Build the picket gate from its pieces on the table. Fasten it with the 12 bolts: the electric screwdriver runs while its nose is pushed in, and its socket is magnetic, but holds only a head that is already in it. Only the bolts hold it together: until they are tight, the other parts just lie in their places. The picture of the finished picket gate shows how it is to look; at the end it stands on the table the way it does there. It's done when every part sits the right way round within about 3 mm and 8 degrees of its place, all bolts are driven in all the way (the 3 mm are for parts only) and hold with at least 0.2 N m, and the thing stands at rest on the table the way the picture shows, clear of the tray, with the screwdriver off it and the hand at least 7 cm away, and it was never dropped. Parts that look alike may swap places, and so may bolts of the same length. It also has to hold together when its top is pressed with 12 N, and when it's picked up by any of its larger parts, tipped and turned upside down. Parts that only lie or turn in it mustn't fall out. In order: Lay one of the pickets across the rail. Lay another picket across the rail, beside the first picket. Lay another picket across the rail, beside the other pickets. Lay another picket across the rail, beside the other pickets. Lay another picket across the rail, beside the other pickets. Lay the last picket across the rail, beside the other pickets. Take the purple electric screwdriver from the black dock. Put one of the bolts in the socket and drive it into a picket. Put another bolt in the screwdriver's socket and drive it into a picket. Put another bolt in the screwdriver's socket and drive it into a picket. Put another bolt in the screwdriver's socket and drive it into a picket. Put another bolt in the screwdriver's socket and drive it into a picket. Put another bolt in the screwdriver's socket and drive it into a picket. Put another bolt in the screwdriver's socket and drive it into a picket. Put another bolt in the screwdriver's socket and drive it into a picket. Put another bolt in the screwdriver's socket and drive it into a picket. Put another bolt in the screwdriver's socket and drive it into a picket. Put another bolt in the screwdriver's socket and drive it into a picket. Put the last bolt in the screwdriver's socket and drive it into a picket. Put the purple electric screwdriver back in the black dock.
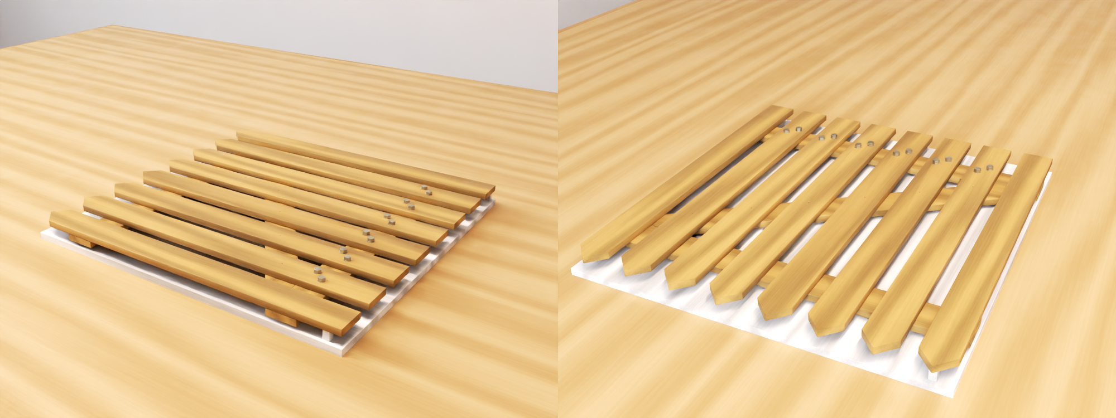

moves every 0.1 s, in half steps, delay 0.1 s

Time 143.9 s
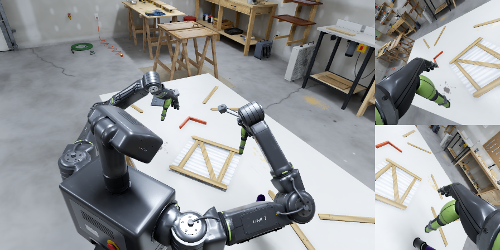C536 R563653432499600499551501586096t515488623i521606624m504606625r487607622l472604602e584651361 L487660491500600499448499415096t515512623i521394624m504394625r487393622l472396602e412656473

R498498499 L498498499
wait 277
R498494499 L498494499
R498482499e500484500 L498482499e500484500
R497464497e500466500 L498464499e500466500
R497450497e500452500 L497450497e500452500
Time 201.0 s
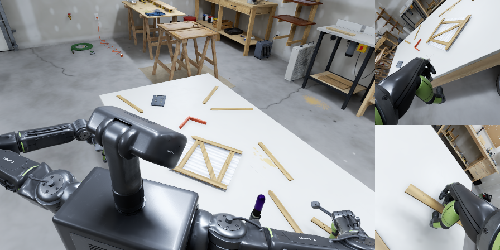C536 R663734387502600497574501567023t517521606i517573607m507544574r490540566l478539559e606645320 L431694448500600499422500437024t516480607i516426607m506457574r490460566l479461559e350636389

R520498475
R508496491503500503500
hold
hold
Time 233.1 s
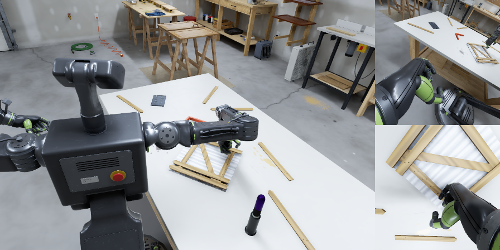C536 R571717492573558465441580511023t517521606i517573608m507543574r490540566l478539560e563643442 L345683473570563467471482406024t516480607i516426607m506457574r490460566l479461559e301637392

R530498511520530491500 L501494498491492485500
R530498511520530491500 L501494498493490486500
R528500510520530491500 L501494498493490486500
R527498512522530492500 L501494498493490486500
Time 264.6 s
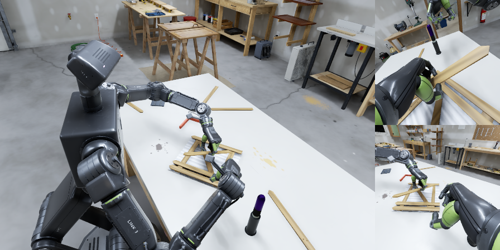C536 R537680418465581548564483575025t516519607i517575608m507544574r490540566l479539560e489682334 L532705470484593466443519580011t517471606i518435607m506455562r490457556l478458551e462662544

R493506476487482484500 L492522506513534487500
R492506475487482484500 L491524508510534488500
R492508475489482485500 L494524508510534488500
R492508475489480485500 L494524508507534488500
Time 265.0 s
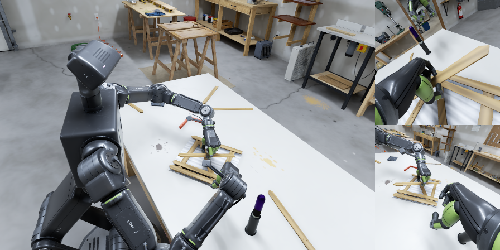C536 R536682412469588535551484584025t516519607i517575608m507544574r490540566l479539560e489680332 L531711472486597478467516593011t517471606i518435607m506455562r490457556l478458551e465663541

R492508475489480485500 L494522508507536488500e518500481
R493508474489480485500 L492524509506536489500
R493508474489480485500 L491522508503538490500
R492508475490478487500 L490526510500538490500
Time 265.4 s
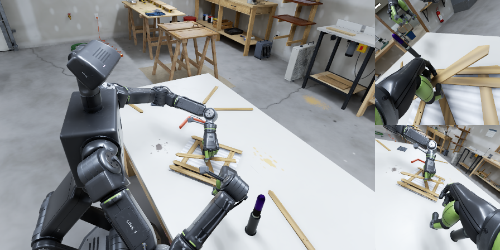C536 R535685406476594522534487593025t516519607i517575608m507544574r490540566l479539560e489677329 L530717474490599486498513599011t517471606i518435607m506455562r490457556l478458551e470665536

R492506475490478487500 L491524511500536490500
R493508474490478487500 L491526511500536490500
R493508471490478487500 L492526509498538490500
R492510472492478488500 L492526509496534492500
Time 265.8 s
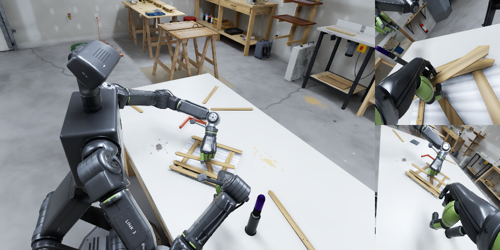C536 R535687400482597513519490598025t516519607i517575608m507544574r490540566l479539560e489676328 L528723476494599488523513596011t517471606i518435607m506455562r490457556l478458551e472667533

R492510472492476488500 L494524508495530493500
R493510471493476489500 L495522506497522495500
R491508470493476489500 L496520505498512496500
R490510471495476488500 L496514505
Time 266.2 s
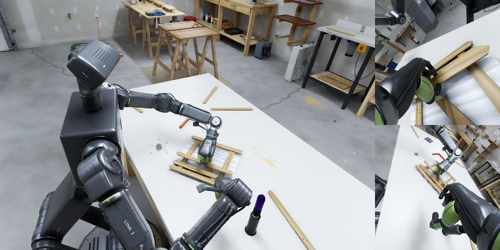C536 R534689393489599506501494600025t516519607i517575608m507544574r490540566l479539560e488674326 L528728477496599486542515590011t517471606i518435607m506455562r490457556l478458551e474669528

R490510471495476488500 L496506502500502500500
R490510471495478491500 L499502502
R492508472495478491500 L500502500t501492497
R495506478496482492500
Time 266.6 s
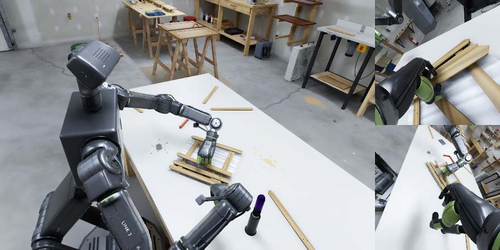C536 R532692386497600500481499598025t516519607i517575608m507544574r490540566l479539560e486672323 L528730477496599486543515589011t517471606i518435607m506455562r490457556l478458551e475670526

R496504483499486494500 L497500500
Li501508496
hold
hold
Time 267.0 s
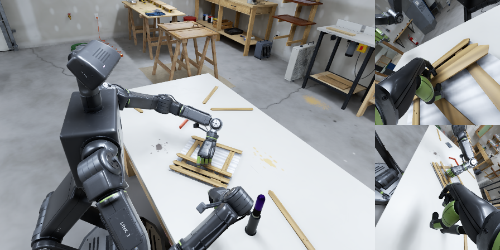C536 R532693383500600500475500597025t516519607i517575608m507544574r490540566l479539560e485672322 L528730477496599486543515589011t517471606i518435607m506455562r490457556l478458551e475670526

hold
R497498500
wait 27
L497500503498498499500
L497504503497496497500
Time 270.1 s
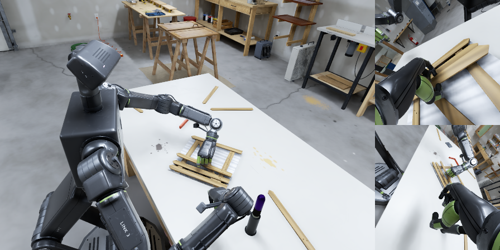C536 R532693383500600500475500597025t516519607i517575608m507544574r490540566l479539560e485672322 L528731477496599485543515589011t517471606i518435607m506455562r490457556l478458551e474670527

L497506503497496497500e495500506
L499508502497496497500
L499506502
L499506502
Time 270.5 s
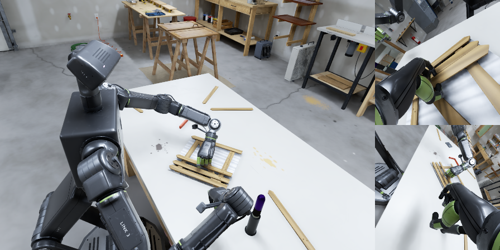C536 R532693383500600500475500597025t516519607i517575608m507544574r490540566l479539560e485672322 L528732477498599484540516590011t517471606i518435607m506455562r490457556l478458551e474671528

Lt501496499i501504499
Lt499500500i500501500
Lt500502500i500499500
hold
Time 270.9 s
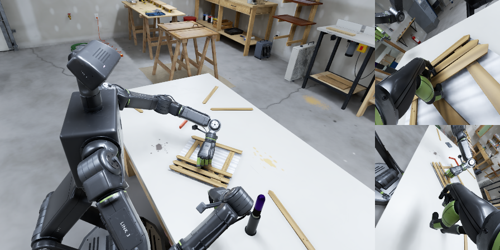C536 R532693383500600500475500597025t516519607i517575608m507544574r490540566l479539560e485672322 L528733477498599483540516590012t517472607i517434607m506455562r490457556l478458551e474671527

hold
hold
Lt499503500i499497500
hold
Lm500500501
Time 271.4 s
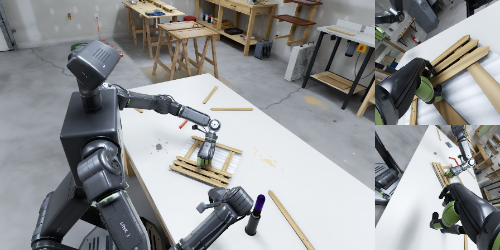C536 R532693383500600500475500597025t516519607i517575608m507544574r490540566l479539560e485672322 L528733477498599483540516590017t516475607i517431607m506455562r490457556l479458551e474671527

Lt500501500m500501505r500502505l500502504
Lt501500500m500501505
Lm500501504
hold
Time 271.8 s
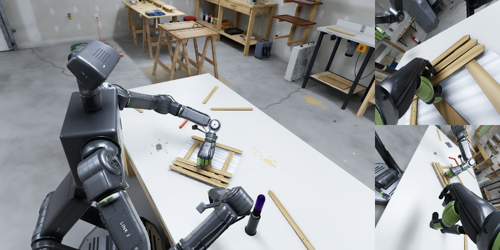C536 R532693383500600500475500597025t516519607i517575608m507544574r490540566l479539560e485672322 L528733478498599483540516590018t517476607i517430607m506456567r490459560l479460554e474671527

L496494502
L496488502
L499484502m500500501r500500501l500500501
L497486500m500500504r500501503l500501503
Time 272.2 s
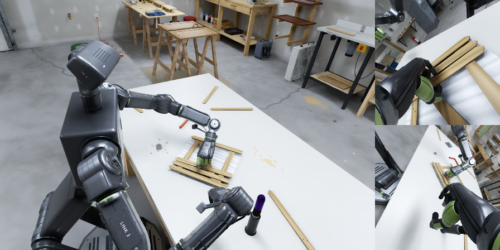C536 R532693383500600500475500597025t516519607i517575608m507544574r490540566l479539560e485672322 L528731478498599483541516590018t517476607i517430607m506457568r490459561l479460555e473671528

Lm500500505r500501504l500501504
hold
Lm500500502r500500502l500500502
Lm500500501
Lm500500501r500500501
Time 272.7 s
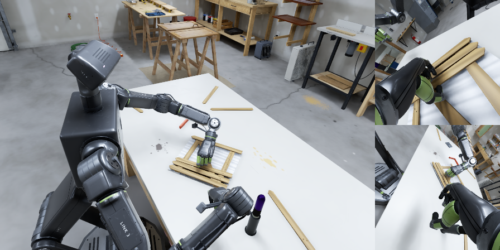C536 R532693383500600500475500597025t516519607i517575608m507544574r490540566l479539560e485672322 L528731478498599483540516590018t517476607i517430607m506457574r490460566l479461559e473670529

hold
hold
hold
hold
L499498502
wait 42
R497498500498500499500t500501500i500499500 L497496500
R495500496497500500500t500503499i500496499m500500499r500500499l500500499 L497488500
R493502489494502501500t501506499i501494498m500500497r500500497l500500497 L499478502500496497500t499504500i499495500
R488506480492504501500t501501500i500501500m499500500r499500500l500500499 L499474502501488496500
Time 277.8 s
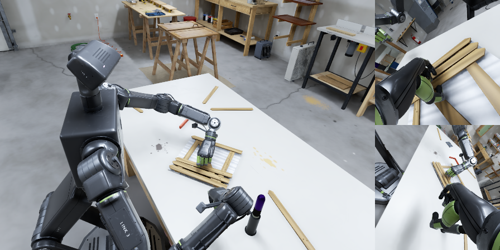C536 R532693383500600499475501597024t516520606i517573607m507544574r490540566l479539560e485672321 L528730477498599483540516590018t517476607i517430607m506457574r490460566l479461559e473670529

R486508473490504502500i499503501m499500502r500500501l500500501 L496474505501480493500
R484508469489506501500r500500502 L495478503499472492500
R483510468489506501500m500500501 L496484505500468490500
R484510466488506498500 L497488503500466490500e463494539
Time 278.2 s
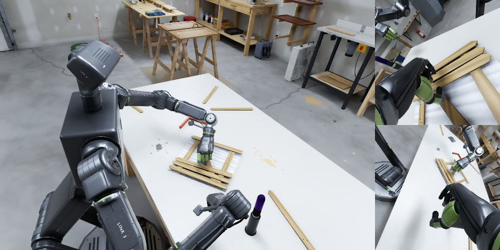C536 R529696376499600491479508597023t517521606i516574608m506544574r490540566l479539559e480669317 L528725478506599485525513596024t516480607i516425607m506457574r490460566l479461559e466669538

R485510465488504498500 L497488503498464490500
R485510465487504497500 L496488505495464491500
R485512467487504497500 L496488505492464491500
R485512467488502495500 L497490503491464492500
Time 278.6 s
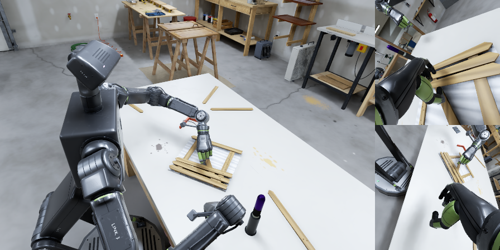C536 R527698369499599484482516597023t517521606i516574608m506544574r490540566l479539559e476666313 L528723478516598486503513599024t516480607i516425607m506457574r490460566l479461559e459668544

R487512466489502494500 L497488503489464494500
R488512467489502494500 L497488503489464494500
R488512467489500494500 L496488505487466494500e467492522
R488512467488500493500e474472481 L496490505485466496500
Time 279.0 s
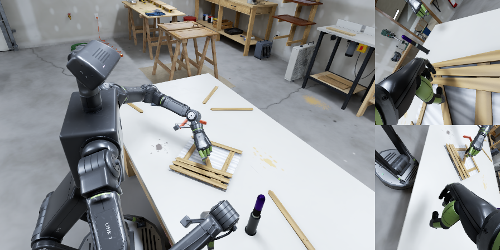C536 R524702360503597475485526596023t517521606i516574608m506544574r490540566l479539560e469659307 L528720479525596485475522594024t516480607i516425607m506457574r490460566l479461559e449668550

R488512467489500491500 L498488506485466496500
R488512470491498492500 L498488506483466496500
R490510471494498495500 L498488506481468498500
R492510475495498493500e482464488 L498488506480468499500
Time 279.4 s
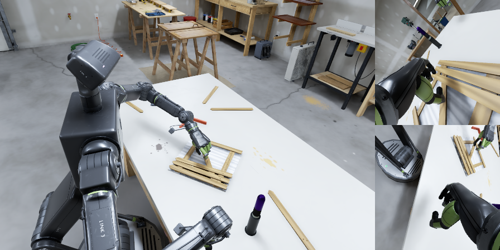C536 R523705353509594468486533593023t517521606i516574608m506544574r490540566l479539560e464650303 L529718480532593481453533582024t516480607i516425607m506457574r490460566l479461559e443667553

R492508478495498493500 L499486504480468499500
R492508478497498495500e480504496 L498488506479470501500
R493508474497496495500 L498486506477470502500
R493512471495496496500 L498488506476470504500
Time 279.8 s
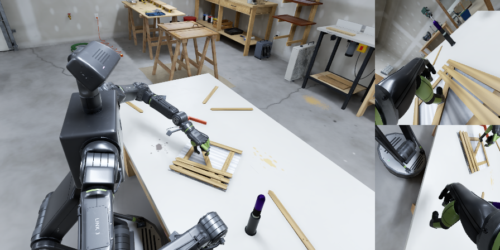C536 R522707348513593465486536592023t517521606i516574608m506544574r490540566l479539560e461648302 L529716481536590476438543565024t516480607i516425607m506457574r490460566l479461559e438669554

R493516468495496496500 L498488509476472504500
R492514465497494495500 L500484510475472503500
R492516465497494495500 L500484510475472505500
R494516464497494497500 L500484510474474507500
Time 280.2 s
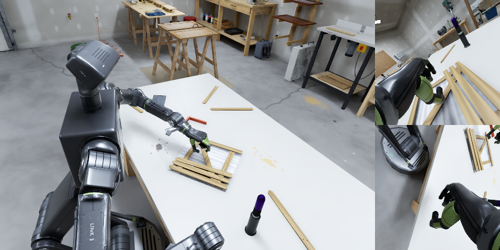C536 R521710340518592464484539591023t517521606i516574608m506544574r490540566l479539560e453659303 L529712482540585467424551539024t516480607i516425607m506457574r490460566l479461559e428681550

R494514464498494499500 L500484513474474507500
R496516463500492500500 L498482512472476508500
R496516463503492500500 L500482513473476511500
R496516463503492503500 L501480514473478511500
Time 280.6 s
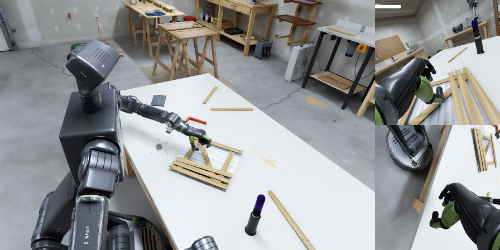C536 R520714332521591465479539590023t517521606i516574608m506544574r490540566l479539560e449663303 L529709484542580458415552513024t516480607i516425607m506457574r490460566l479461559e422688545

R495516465505490504500 L500480516471478513500
R498514465506490505500 L499478517473480514500
R499514466506492505500 L498476519472482516500
R501514464506492505500 L498472522469484516500
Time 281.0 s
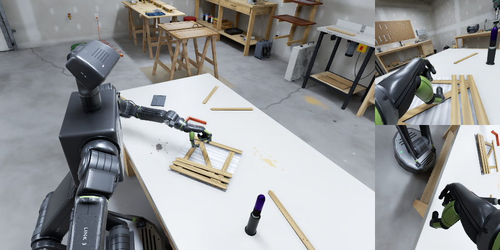C536 R520718325521593470473535590023t517521606i516574608m506544574r490540566l479539560e448664304 L529705487542575450411545492024t516480607i516425607m506457574r490460566l479461559e419692542

R499514466508490506500 L500472526469486516500
R498512467508490506500 L498470527469488516500
R500512469506492508500 L497470529469490516500
R498512470508492509500 L496468530467492515500
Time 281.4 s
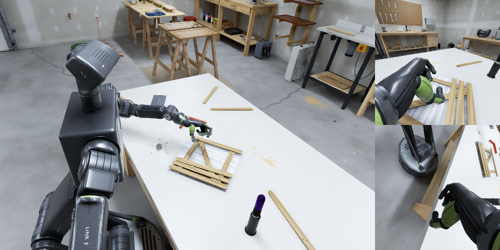C536 R520721318518596477465528589023t517521606i516574608m506544574r490540566l479539560e450663303 L529699491540567438408530473024t516480607i516425607m506457574r490460566l479461559e418691543

R500510472508492509500 L499468533466494513500
R500510474509492508500 L498468534464496509500
R500510474509492508500 L496470533465498508500
R500512474509492508500 L496468533464500506500
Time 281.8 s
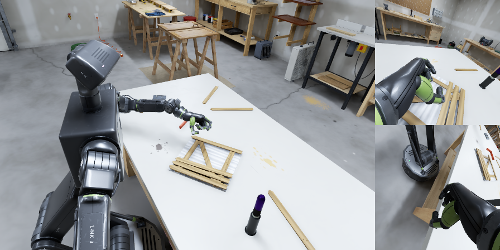C536 R520724312513598484459520589023t517521606i516574608m506544574r490540566l479539560e455661303 L528692497537553424408513464024t516480607i516425607m506457574r490460566l479461559e416686547

R500510474506492508500e531500507 L498470534464502506500
R500510474506492508500 L496470536464504506500
R499508476506494508500 L496470536462506505500
R499510479508494506500 L496472533462508505500
